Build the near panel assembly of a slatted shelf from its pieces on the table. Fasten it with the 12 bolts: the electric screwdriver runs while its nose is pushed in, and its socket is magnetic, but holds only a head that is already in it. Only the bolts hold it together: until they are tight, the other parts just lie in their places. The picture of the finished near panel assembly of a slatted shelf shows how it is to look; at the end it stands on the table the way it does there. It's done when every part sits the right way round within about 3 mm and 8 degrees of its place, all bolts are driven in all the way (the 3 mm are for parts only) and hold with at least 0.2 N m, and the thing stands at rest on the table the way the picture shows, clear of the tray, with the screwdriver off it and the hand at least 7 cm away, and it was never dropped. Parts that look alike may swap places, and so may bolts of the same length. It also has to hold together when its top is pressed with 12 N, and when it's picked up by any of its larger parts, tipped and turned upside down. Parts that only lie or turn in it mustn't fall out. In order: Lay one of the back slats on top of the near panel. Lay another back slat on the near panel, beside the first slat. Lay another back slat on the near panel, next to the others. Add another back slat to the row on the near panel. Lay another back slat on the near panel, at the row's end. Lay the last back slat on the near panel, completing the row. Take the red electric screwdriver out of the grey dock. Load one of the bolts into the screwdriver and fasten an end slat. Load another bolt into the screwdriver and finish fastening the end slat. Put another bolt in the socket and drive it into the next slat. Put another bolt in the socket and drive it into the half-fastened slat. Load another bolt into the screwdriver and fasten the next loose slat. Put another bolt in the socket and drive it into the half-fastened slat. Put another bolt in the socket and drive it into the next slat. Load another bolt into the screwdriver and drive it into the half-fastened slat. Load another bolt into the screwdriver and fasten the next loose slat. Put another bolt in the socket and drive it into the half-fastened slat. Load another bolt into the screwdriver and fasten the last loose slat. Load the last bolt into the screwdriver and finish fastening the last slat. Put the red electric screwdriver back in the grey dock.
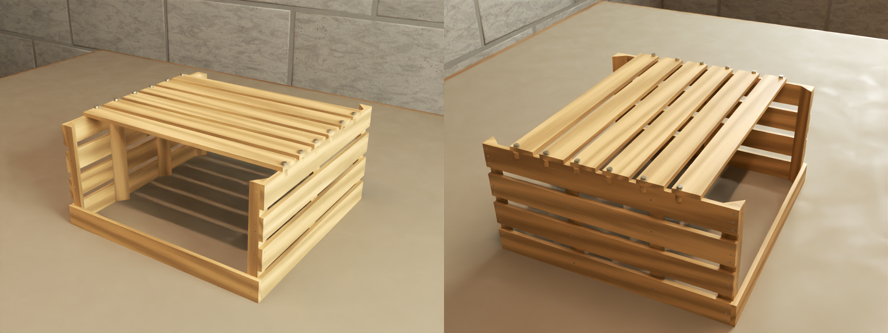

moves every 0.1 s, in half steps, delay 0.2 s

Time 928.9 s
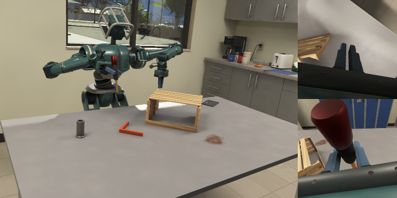C517 R467579612572519433434488426029e359595654 L530619709500600500561500579008e559555778

R549492588503494508500
R551496589504492509500
R554498593508486511500
R556496593509482513500
R558496593512474513500e573478488 L500500500
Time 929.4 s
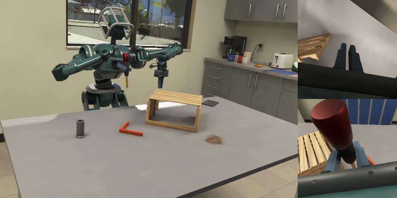C517 R478577634573525436438485423029e374595649 L530619709500600500561500579008e559555778

R560496589513468514500
R557494583516460513500
R550492577519452512500
R539492560521454508500
R528492541517460506500
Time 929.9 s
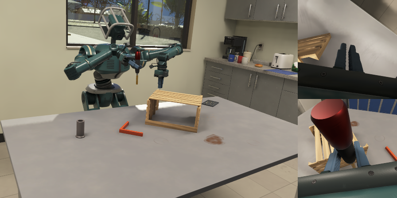C517 R495576660583543465466489407029e394590646 L530619709500600500561500579008e559555778

R516494522512472504500
R508494511506484501500
hold
R500498500
hold
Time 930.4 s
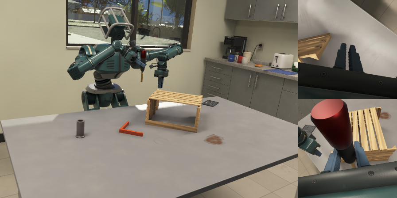C517 R501575668587549493493499400029e397590646 L530619709500600500561500579008e559555778

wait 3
B501502500
B501504500
B502508500
B502511500
B503514500
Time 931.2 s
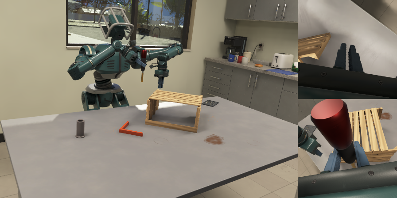C517 R502575668587549493493499400029e397590647 L531619709500600500561500579008e559555778

B504517500
B505520500
B505523500
B505526500
B506528500
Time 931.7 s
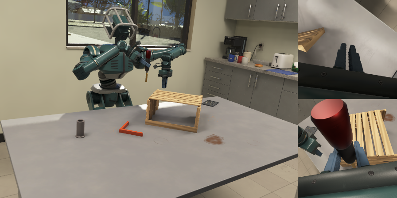C517 R510575671587549493493499400029e407590651 L539619713500600500561500579008e570555782

B507530500
B507532500
B507534500
B508535500
B509537500
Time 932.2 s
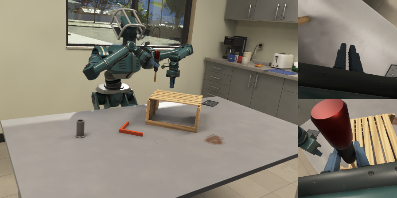C517 R526575677587549493493499400029e423590657 L555619719500600500561500579008e585555789

B509538499
B508539499
B508539500
B509540500
B509540500
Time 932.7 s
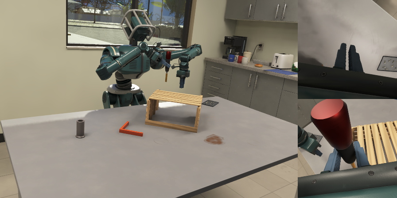C517 R545575685587549493492499400029e443590665 L574619726500600500561500579008e605555796

B509539500
B509539500
B509538500
B508537500
B508536500
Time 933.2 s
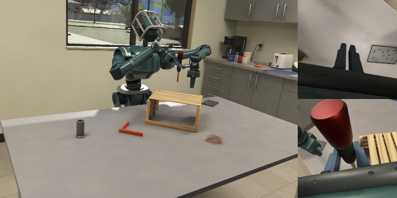C517 R565575693587549493492499400029e463590672 L594619734500600500561500579008e625555804

B508535500
B507533500
B506531500
B506528500
B506526500
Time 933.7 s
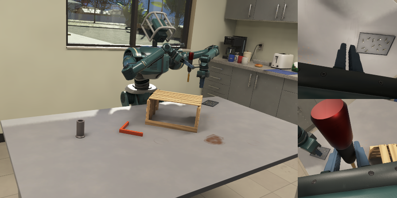C517 R583575700587549493492499400029e480590679 L612619741500600500561500579008e643555811

B506523500
B505521500
B504518500
B503515500
B503512500
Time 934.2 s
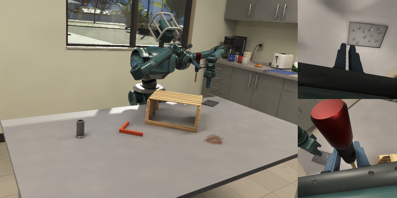C517 R596575704587549493492499400029e492590684 L625619746500600500561500579008e654555815

B502509500
B501506500
hold
hold
hold
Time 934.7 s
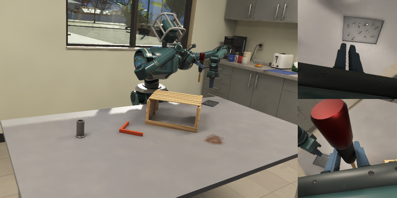C517 R600575707587549493492499400029e496590686 L629619748500600500561500579008e658555817

hold
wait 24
R498500499
R498502499
R496504498
R495508497
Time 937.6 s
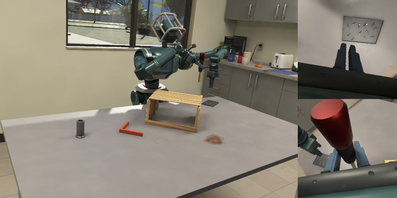C517 R600575706587549493492499400029e496590685 L629619748500600500561500579008e658555817

R493512496
R494516495
R496518495
R496518495
R496516498
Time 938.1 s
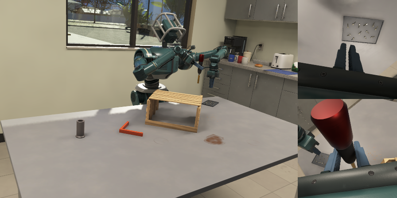C517 R599579705587549493492499400029e493593686 L629619748500600500561500579008e658555817

R498510499
R500506500
hold
hold
hold
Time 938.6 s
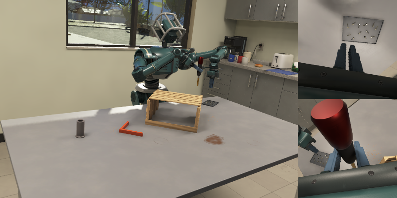C517 R599582705587549493492499400029e492595686 L629619748500600500561500579008e658555817

hold
hold
R500498500
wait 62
L500500500500498500500
L501502503500496500500
R502498501 L504506506500490500500
R501496503 L505514512500478500500
R503494504 L509522518500466500500
R504494505 L514532525500456500500
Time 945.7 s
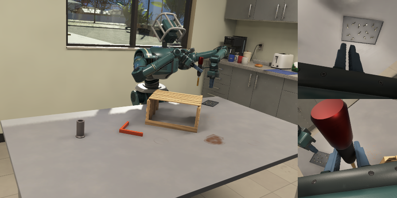C517 R599582705587549493492499400029e492595686 L630620749500600500556500583008e659556818

R506496505 L519540530500450500500
R506498505 L522548531500446500500
R504500505 L525552535500444500500e505520534
R501502503 L524554537500440500500
R499502502 L522548536500440500500
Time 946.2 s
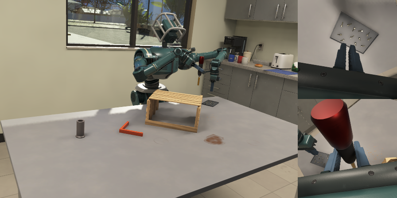C517 R600581706587549493492499400029e494594686 L634631756500600500515500599008e660561826

L519544534500444500500
L517536529500452500500e503528529
R500500500 L513526522501462498500
L509518513501474498500
L505510507500484500500
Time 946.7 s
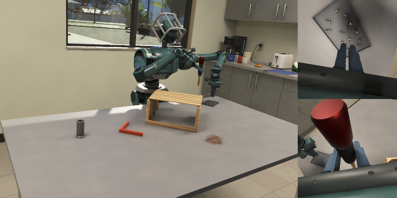C517 R600582706587549493492499400029e494594686 L640642765500600500466500594008e661568835

L503504504
hold
hold
hold
hold
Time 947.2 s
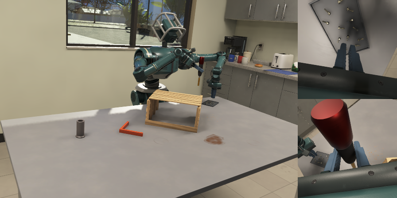C517 R600582706587549493492499400029e494594686 L641644767500600500456500590008e661569836

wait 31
L500506500
L500512500
L501524498500502500500
L501532498500504500500
L500530500
L502522501
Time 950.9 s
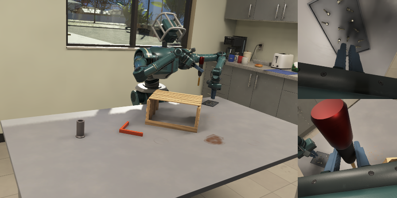C517 R600582706587549493492499400029e494594686 L641648766500600500457500590008e662570834

L502514501
L500508500
L498504499
hold
hold
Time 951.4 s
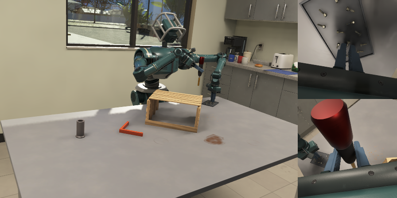C517 R600582706587549493492499400029e494594686 L641652766500600500458500591008e662571833

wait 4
L500502500
hold
L499504502
L499504502
L500504500
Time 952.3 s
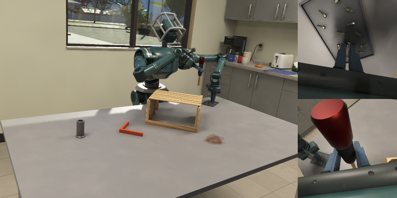C517 R600582706587549493492499400029e494594686 L641653766500600500458500591008e662571833

L502504501
L502506501
L500506500
L498504499
L500500500
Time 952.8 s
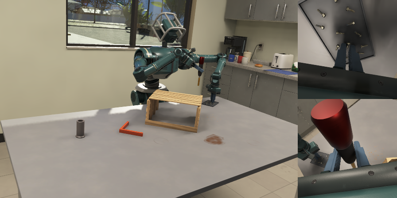C517 R600582706587549493492499400029e494594686 L641654767501600500458500591008e662572833

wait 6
L498500499500500500492
hold
hold
hold
hold
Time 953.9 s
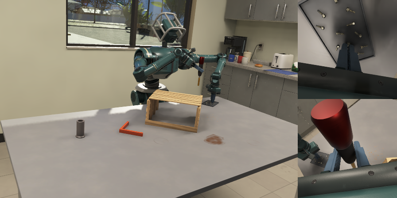C517 R600582706587549493492499400029e494594686 L641654766500600500458500591002e662572833

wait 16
L500498500
L500494500
L501486494499498497500
L501476485497496496500
L502466470495490493500
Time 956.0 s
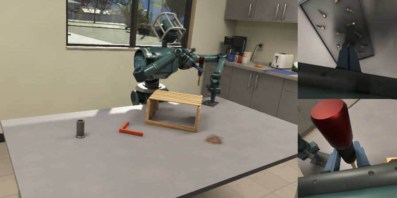C517 R600582706587549493492499400029e494594686 L641653766501600500457501590002e662571833

L501458453491482491500
L500452435487478491500
L496452419479476496500
L491454412471476503500
L485454410464478513500
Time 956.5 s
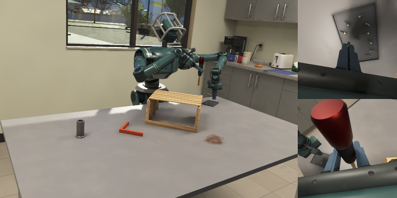C517 R600582706587549493492499400029e494594686 L641642752508599490444513582002e662567825

L475454409459482524500e499500497
L467456411454486533500
L460456419451492538500
L457460431451498543500
L452466444453502543500e505530521
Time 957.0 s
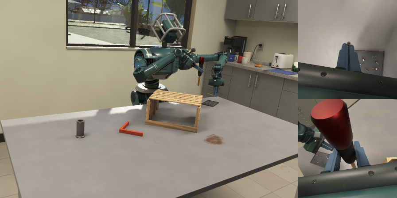C517 R600582706587549493492499400029e494595686 L634630728490588454427525564002e662569824

L448470453457506545500
L442472459461510545500
L438476464465512547500
L430478469468516549500
L426482474473520549500
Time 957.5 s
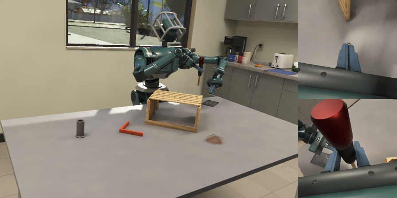C517 R600582706587549493492499400029e493594686 L619622716455554429422516561002e663579826

L424484477477522545500
L426486478483520538500
L440484481489514526500
L457484483495510513500
L475486487
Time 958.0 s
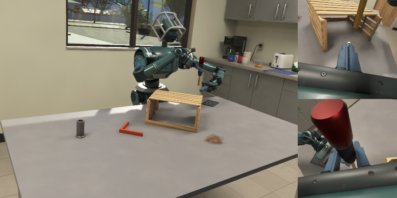C517 R600582706587549493492499400029e494594686 L600618709429520432431500572002e659601818

L486490493
L495494497
L498496499
hold
L499498502499500502500
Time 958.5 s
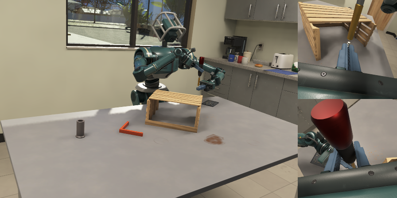C517 R600582706587549493492499400029e494594686 L597615707427518434433499574002e658601815

hold
hold
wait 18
L498498499
L499496497
L497492496
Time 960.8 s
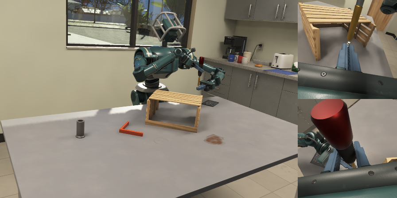C517 R600582706587549493492499400029e494594686 L597615707427518434433499574002e658602815

L497490496
hold
hold
hold
L502498501
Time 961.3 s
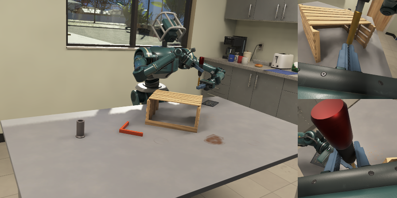C517 R600582706587549493492499400029e494594686 L596613706427518434433499574002e658601814

hold
L502498501
L502498501
L504498502
L503498504
L503498504
L501496503
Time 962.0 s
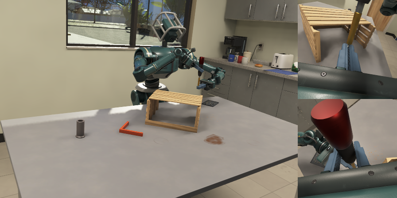C517 R600582706587549493492499400029e494594686 L597613707427518434433499574002e658601815

hold
hold
L498498499500500500500
L496500498
hold
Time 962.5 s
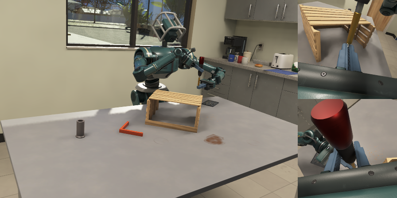C517 R600582706587549493492499400029e494594686 L597613707427518434432499574002e659600815

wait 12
L500498500
hold
hold
hold
R500498500501494498500 L500498500500506500500
R497498501501488498500 L499498502500512500500
R497498501500482500500 L497498501500518500500
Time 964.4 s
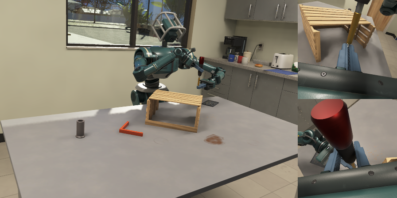C517 R600582706587549493493498400029e493594686 L597613707427518434433499574002e658600814

R499498502500476500500 L499498502500524500500
R500500504499470502500 L500498500500530500500
R500502504499466502500 L500498500500534500500
R500500504498466499500 L500498500500534500500
R497500505500466500500 L500498500499534502500
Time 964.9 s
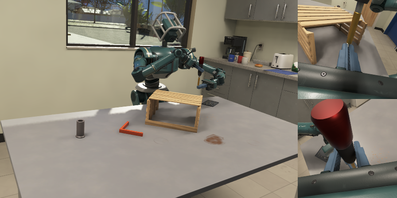C517 R600582707586549512515499401029e492595686 L597613707415519451450499587002e656602806

R497500505500466500500 L500498500499534502500
R497500505500466500500 L500500500499534502500
R495500504500468500500 L499500502500532500500
R495498504500472500500 L501502503500528500500
R496498503500480500500 L502502501500520500500
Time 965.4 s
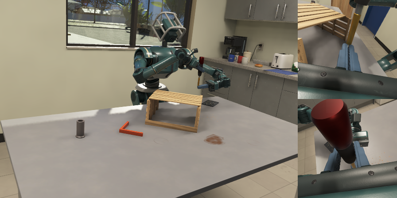C517 R600582708578549538545499411029e495597687 L597612707403518481480499598001e650602791

R497498501500488500500 L500502500500512500500
R498498499500498500500 L499500502500502500500
R500498500500506500500 L499500502500492500500
R501498498498516499500 L499500502500482500500e523500534
R504496497497526501500 L499498502500476500500
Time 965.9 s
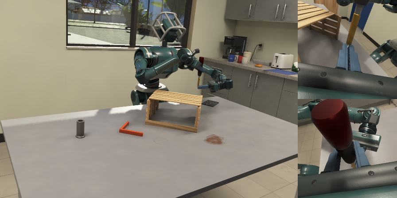C517 R599582709573549548555499416029e497598687 L597612707402518492492499600002e648601787

R502496496499532502500 L499498502501470498500
R503496495498534499500 L500498500500468500500
R501500494498534499500 L501500498500466500500
R501498494498534499500 L500500500500466500500
R501498494498534499500 L500500500500466500500
